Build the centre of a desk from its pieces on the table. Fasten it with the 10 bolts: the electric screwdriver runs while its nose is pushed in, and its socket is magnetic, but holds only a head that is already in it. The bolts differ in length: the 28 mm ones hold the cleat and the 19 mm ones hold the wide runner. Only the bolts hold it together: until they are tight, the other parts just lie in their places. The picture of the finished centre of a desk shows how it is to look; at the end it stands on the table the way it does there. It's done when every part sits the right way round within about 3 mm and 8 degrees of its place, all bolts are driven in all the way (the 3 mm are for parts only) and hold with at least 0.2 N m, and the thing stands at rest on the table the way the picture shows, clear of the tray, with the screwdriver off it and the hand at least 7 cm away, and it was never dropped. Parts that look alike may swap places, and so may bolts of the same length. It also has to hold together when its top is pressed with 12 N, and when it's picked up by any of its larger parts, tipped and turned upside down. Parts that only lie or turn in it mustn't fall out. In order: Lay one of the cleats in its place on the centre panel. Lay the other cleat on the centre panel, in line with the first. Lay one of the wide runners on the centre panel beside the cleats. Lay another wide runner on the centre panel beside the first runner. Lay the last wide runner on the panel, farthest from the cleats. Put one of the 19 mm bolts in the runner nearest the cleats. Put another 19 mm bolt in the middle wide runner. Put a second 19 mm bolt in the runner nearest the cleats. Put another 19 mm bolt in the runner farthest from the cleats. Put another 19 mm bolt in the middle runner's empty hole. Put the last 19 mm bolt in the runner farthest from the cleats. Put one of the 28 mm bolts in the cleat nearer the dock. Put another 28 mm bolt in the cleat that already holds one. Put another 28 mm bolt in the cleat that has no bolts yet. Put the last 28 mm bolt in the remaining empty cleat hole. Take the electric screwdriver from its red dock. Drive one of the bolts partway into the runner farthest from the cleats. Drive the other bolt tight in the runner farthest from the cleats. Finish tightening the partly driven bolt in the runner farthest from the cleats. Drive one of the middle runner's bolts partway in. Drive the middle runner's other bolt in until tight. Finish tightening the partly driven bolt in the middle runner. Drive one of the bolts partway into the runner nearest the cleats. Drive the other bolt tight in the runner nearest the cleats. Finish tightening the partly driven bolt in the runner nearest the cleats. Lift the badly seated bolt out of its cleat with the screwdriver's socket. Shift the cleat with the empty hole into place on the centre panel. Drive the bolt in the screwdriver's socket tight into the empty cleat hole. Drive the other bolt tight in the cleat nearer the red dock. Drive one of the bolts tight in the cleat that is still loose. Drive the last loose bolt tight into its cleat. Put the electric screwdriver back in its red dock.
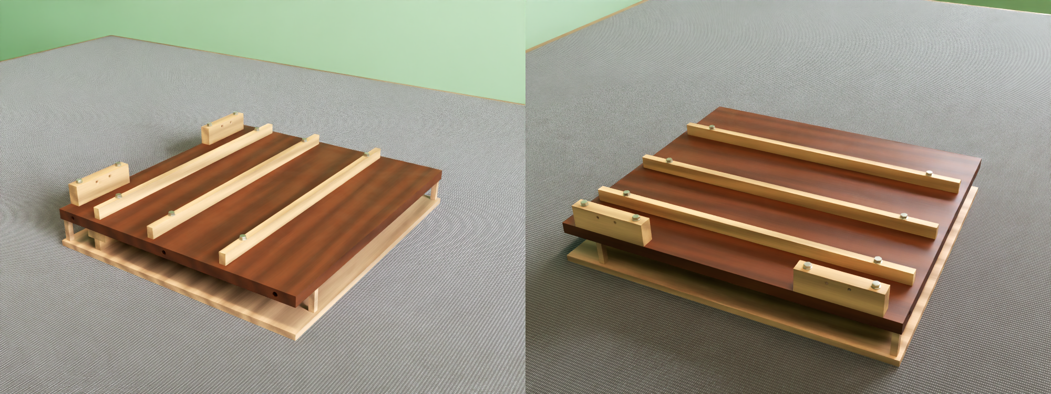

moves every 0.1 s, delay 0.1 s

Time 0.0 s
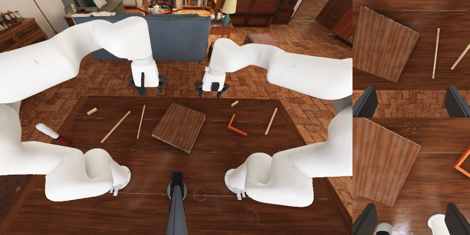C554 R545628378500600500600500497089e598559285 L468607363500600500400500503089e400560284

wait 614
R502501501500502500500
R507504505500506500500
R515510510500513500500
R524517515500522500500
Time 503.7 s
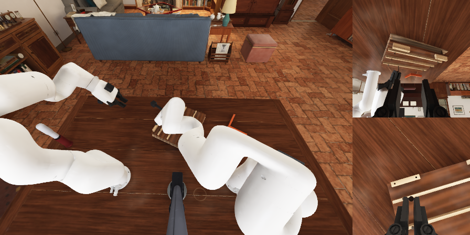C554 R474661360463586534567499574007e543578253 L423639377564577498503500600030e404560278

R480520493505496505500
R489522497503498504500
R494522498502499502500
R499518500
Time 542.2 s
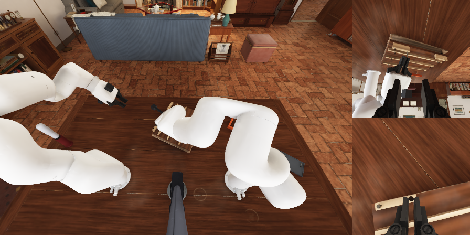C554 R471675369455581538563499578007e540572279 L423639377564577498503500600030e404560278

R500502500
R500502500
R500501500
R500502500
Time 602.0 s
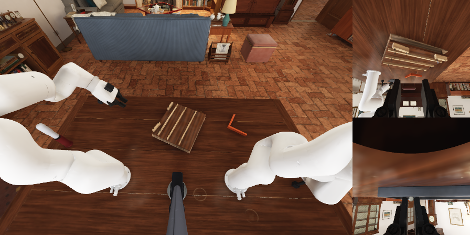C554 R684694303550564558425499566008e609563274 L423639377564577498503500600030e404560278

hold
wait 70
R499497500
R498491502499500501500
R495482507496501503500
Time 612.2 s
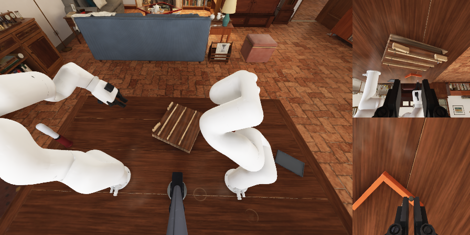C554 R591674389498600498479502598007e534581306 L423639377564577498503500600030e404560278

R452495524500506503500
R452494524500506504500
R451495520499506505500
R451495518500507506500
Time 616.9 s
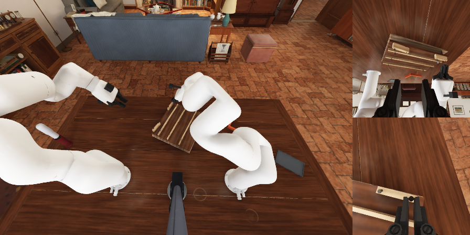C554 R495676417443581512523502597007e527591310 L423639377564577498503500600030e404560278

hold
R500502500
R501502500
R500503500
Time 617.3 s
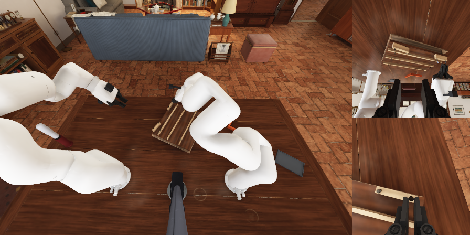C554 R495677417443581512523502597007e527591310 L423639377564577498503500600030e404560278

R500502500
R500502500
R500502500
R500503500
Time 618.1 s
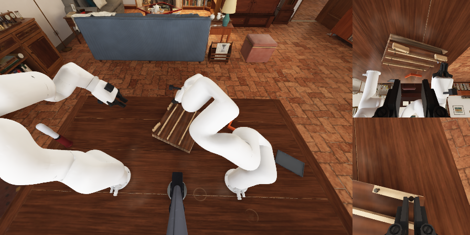C554 R495679417443581512523502597007e527592310 L423639377564577498503500600030e404560278

R500502500
R500502500
R500503500
R500502500
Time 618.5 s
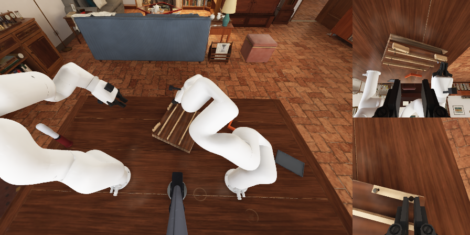C554 R495680417443581512523502597007e526593310 L423639377564577498503500600030e404560278

hold
hold
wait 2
Re495506498
hold
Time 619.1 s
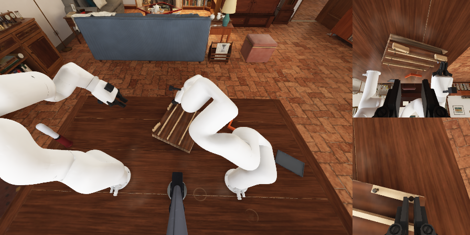C554 R495680417443581512523502597007e526593311 L423639377564577498503500600030e404560278

hold
hold
hold
hold
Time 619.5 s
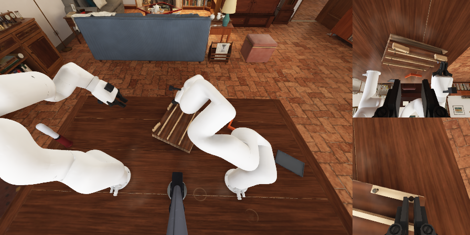C554 R495680417443581512523502597007e525594310 L423639377564577498503500600030e404560278

hold
hold
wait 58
R500500500500500500510
hold
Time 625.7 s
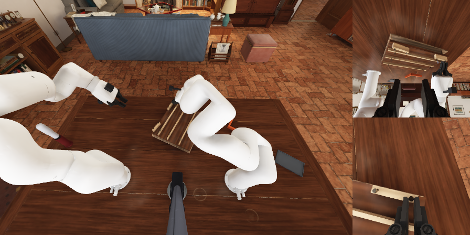C554 R495680417443581512523502597007e525594310 L423639377564577498503500600030e404560278

hold
hold
L500500500500500500505
R500497500 L496500498501502501500
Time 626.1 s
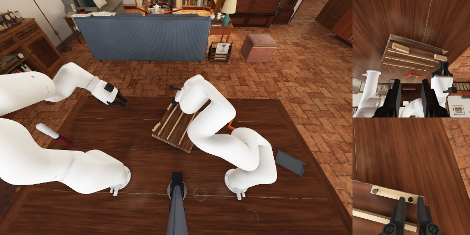C554 R495680417443581512523502597017e525594310 L423639377564577498503500600030e404560278

R501494500 L489499496501505502518
R505486499 L476496494501510504500
R511480496 L464495491501515507517
R521475491500498501500 L454494489502519508500
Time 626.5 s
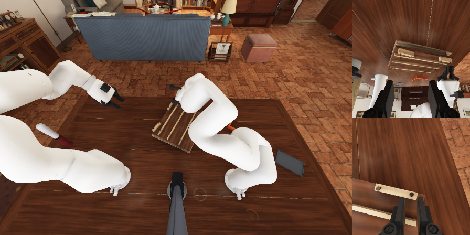C554 R497676416443581512523502597017e526593309 L416638375560580492514499599050e404560279

R532478486 L452495488502521509511
R541481482500498501500 L449494487503522509500
R543483478500496501500 L448493486503522509500
R547485476500497501500 L447494484504522509500
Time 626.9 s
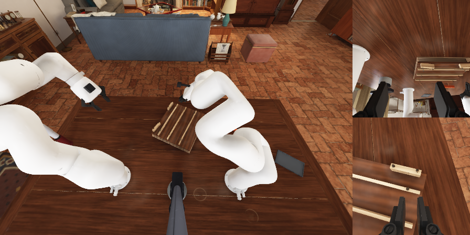C554 R511667410441580511520501598017e531584305 L395635369545587481543497590065e406559285

R545484477500497501500 L450495482505522509500
R545485477500496501500 L450496481505521508500e493502491
R547484477 L451497483506521508504
R547484477499497500500e516486491 L450497483507522507500
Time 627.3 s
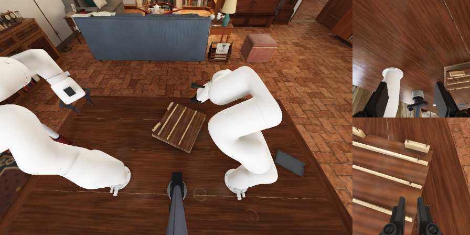C554 R531660400439579509516500599017e539574299 L373633362527593476570498572065e405559284

R546483477499496501500 L450496482507522507500
R546483477500496501500 L450496482508521506500
R545483478500497501500e511493496 L452496482508521505504
R546482478499497501500 L451495480509521505504
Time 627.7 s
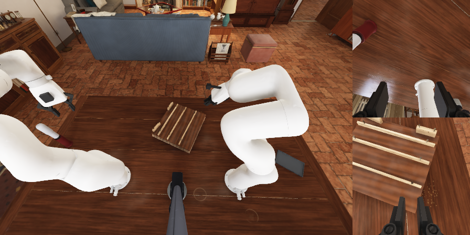C554 R551653390438578507511500599017e547569295 L352632354512597481589498546065e402560278

R548481478499497501500 L454494479509521504500
R548483479500496501500e514493504 L455494478509521503500e488510474
R549484480500496501500 L455495477509520503500
R545485481 L462501480508517503500
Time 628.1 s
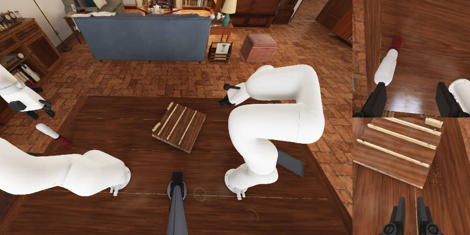C554 R571646381437577505507500600017e551566295 L331629344503600493599498515069e398564268

R543485481500497500500e518493505 L471508486506514502503
R534487484 L481512491504509501503
R525490489499498500500 L492511497502504501503
R514495494 L498508499500501501497
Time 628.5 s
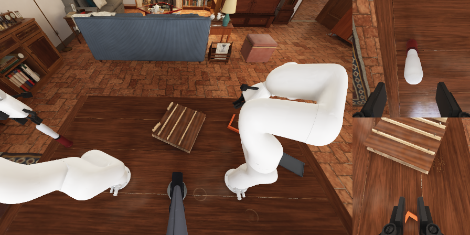C554 R587640373436577503504499600017e558563296 L320633339501600500600499497071e393567262

R505498498500499500500
hold
R500500500
hold
hold
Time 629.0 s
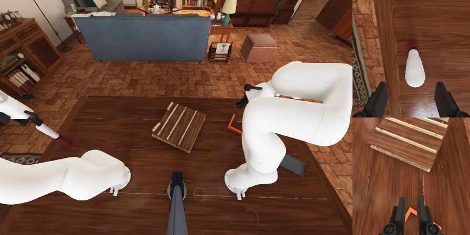C554 R590639372436577502503500600017e561562296 L320634339500600500600500497066e393568261

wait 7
L500501500
L501504500
L502508500
L502514499
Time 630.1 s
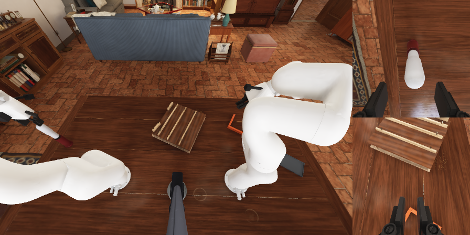C554 R590639372436577502503500600017e561562297 L320635339500600500600500497066e393568261

L502520498e497504494
L503522499
L504524500
L502520502
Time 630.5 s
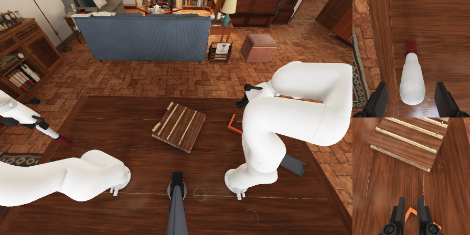C554 R590639372436577502503500600017e561562297 L322644338500600500600500497066e392569260

L500516501
L500508502
L500504501
hold
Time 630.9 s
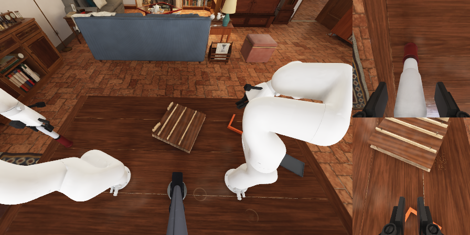C554 R590639372436577502503500600017e561562296 L322649339500600500600500497066e391569260

L500500500
hold
L500500500500500500460
L500500500500500500460
L500500500500500500460
hold
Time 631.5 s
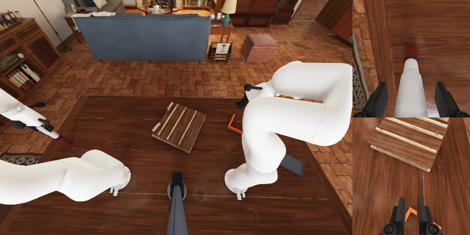C554 R590639372436577502503500600017e561562296 L322650339500600500600500497066e391569260

L500500500500500500460
L500500500500500500460
L500500500500500500460
hold
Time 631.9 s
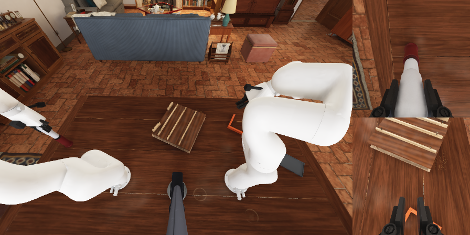C554 R590639372436577502503500600017e561562296 L322650339500600500600500497034e391569260

hold
hold
hold
hold
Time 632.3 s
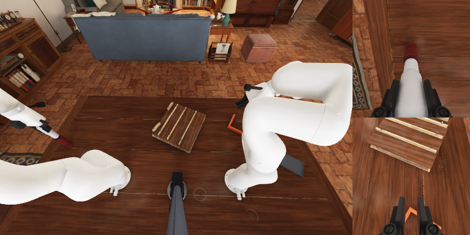C554 R590639372436577502503500600017e561562296 L322649339500600500600500497034e391569260

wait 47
L500498500
L500490500
L500479500
L500464501
L500453500
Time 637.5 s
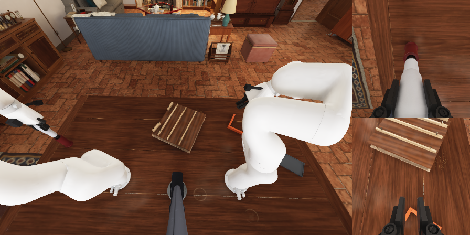C554 R590639372436577502503500600017e561562296 L322644339500600500600500497034e392569260

L499447502
L501446505e501496508
L507449510
L514455516
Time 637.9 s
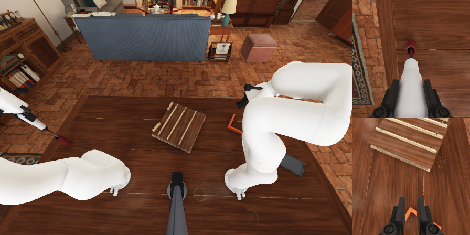C554 R590639372436577502503500600017e561562297 L322622340500600500600500497034e394567261

L523468526
L530482533
L535493537
L537498539
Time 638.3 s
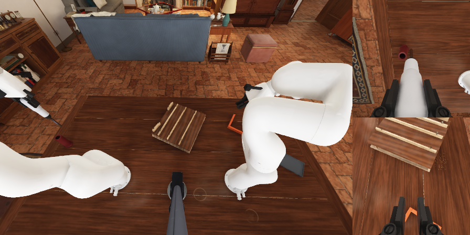C554 R590639372436577502503500600017e561562296 L333611352500600500600500497034e396564268

L539502537
L540503535e502497510
L539502533
L540501533
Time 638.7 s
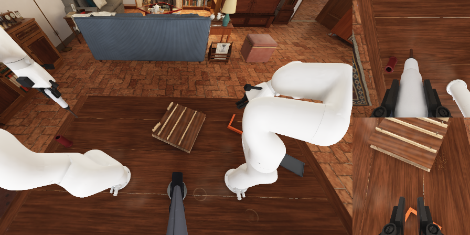C554 R590639372436577502503500600017e561562296 L350612368500600500600500497034e398562273

L543501529
L546501527
L548501523
L548502518
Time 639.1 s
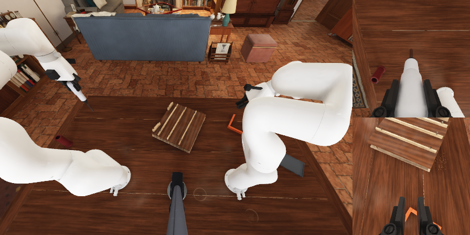C554 R590639372436577502503500600017e561562296 L369613380500600500600500497034e401561279

L551501516
L551502513e501500503
L554502510
L554501507
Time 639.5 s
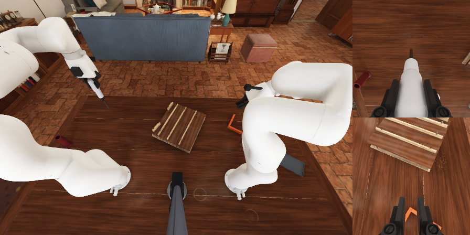C554 R590639372436577502503500600017e561562296 L392614387500600500600500497034e403560281

L554502505
L552504502
L554505500
L554504498
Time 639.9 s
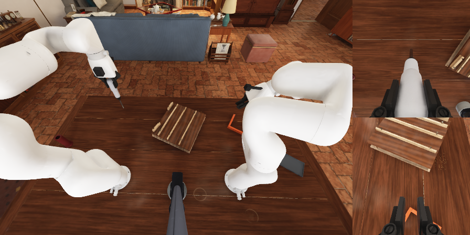C554 R590639372436577502503500600017e561562296 L415616388500600500600500497034e405559282

L554502494
L553501490
L554502489
L554503488e503499505
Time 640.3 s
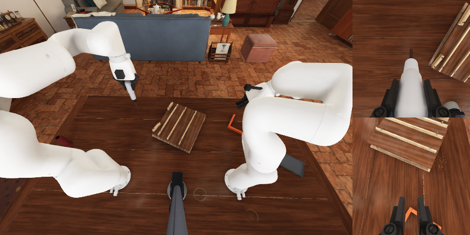C554 R590639372436577502503500600017e561562296 L439617385500600500600500497034e407559283

L554504484
L552505481
L550505477
L548504474
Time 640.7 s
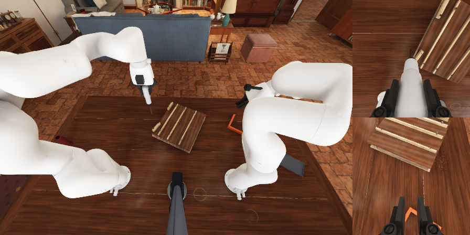C554 R590639372436577502503500600017e561562296 L462620378500600500600500497034e409558285

L546502472
L543502471
L542502468
L539502465
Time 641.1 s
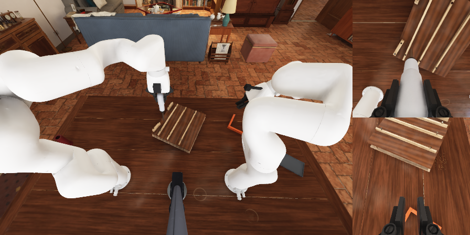C554 R590639372436577502503500600017e561562296 L482621365500600500600500497034e411558285

L536503462
L535504460
L533505460
L530507463
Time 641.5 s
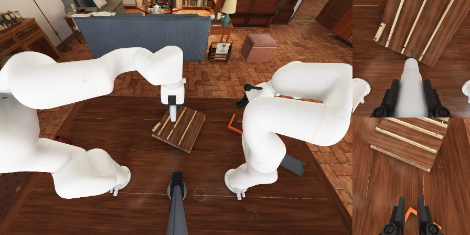C554 R590639372436577502503500600017e561562296 L497623349500600500600500497034e412558284

L523512471
L515514482
L507511491
L504507497
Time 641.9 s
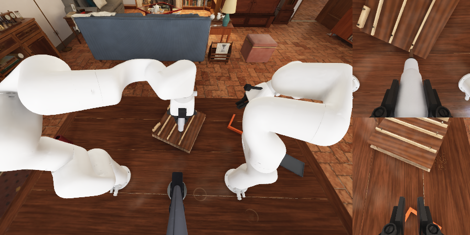C554 R590639372436577502503500600017e561562296 L506629338500600500600500497034e414558284

hold
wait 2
L500499500
hold
hold
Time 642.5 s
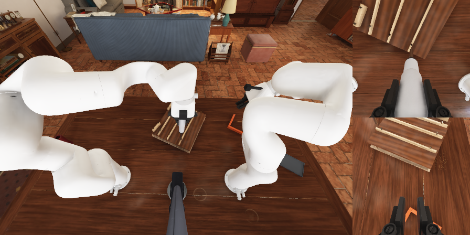C554 R590639372436577502503500600017e561562296 L507630337500600500600500497034e414558284

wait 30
L500501502
L500503503
L500504503
L500502503
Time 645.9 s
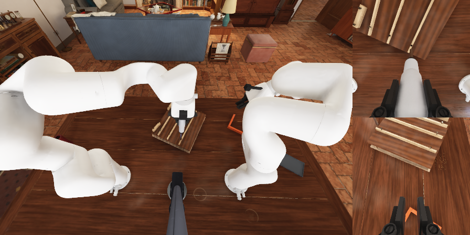C554 R590639372436577502503500600017e561562296 L507631338500600500600500497034e415558285

L500502503
L500503503
L500503502
L500502502
